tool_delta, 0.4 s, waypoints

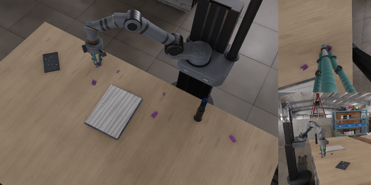R -240 1450 1140, 0 100 0, 8 0 100, 26. Base. Camera 1475, 1 84 54, 100 -2 0

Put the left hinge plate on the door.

R500500502500500500481
